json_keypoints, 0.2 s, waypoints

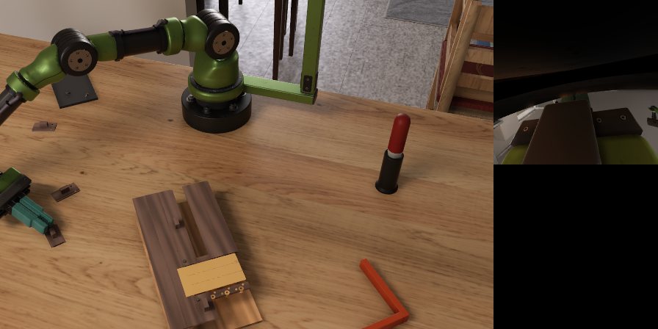R 465 -190 24, 16 90 -40, -98 18 0, 6. Camera 1050 395 856, -70 -21 -68, -29 96 1
{"arm": {"points": [445.4, -298.7, 72.2, 477.5, -192.6, 24.3, 451.7, -188.0, 24.5]}}

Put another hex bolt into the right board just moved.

{"arm": {"points": [444.0, -302.0, 67.0, 473.8, -193.5, 23.9, 453.9, -190.0, 23.9]}}
